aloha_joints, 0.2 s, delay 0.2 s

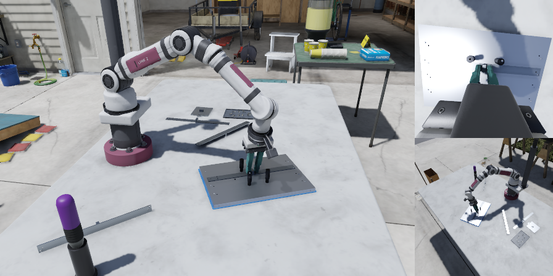R joints 16 58 73 -6 71 -158, 453 -78 790, -12 25 -96, 91 41 0, 15. Camera 501 -946 1355, -19 87 -46, 98 20 -3
[0.279, 1.007, 1.279, -0.104, 1.239, -2.754, 0.19]

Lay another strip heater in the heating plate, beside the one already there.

[0.278, 0.997, 1.282, -0.108, 1.247, -2.754, 0.19]
